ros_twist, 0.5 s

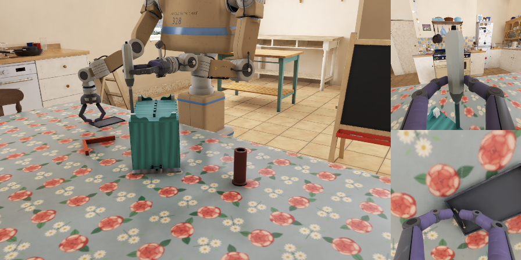R 437 -325 11, 0 0 -100, -84 55 0, 10, tips 0 -13 130, 0 13 130. L 592 178 327, 99 -17 -2, -17 -99 0, 23, tips 0 20 145, 0 -19 146. Base. Camera 1268 1015 494, -72 -61 -33, -64 77 -1

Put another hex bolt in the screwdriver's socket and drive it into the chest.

right_twist: {linear: {x: 0.000, y: 0.000, z: 0.000}, angular: {x: 0.00, y: 0.00, z: 0.00}}
right_gripper: {position: 0.010}
right_thumb: {thumb_x: 0.000, thumb_y: 0.000, thumb_z: 0.000}
right_index: {index_x: 0.000, index_y: 0.000, index_z: 0.000}
left_twist: {linear: {x: 0.001, y: 0.000, z: -0.003}, angular: {x: 0.00, y: 0.00, z: 0.00}}
left_gripper: {position: 0.008}
left_thumb: {thumb_x: 0.000, thumb_y: 0.000, thumb_z: 0.000}
left_index: {index_x: 0.000, index_y: 0.000, index_z: 0.000}
cmd_vel: {linear: {x: 0.000, y: 0.000}, angular: {z: 0.000}}
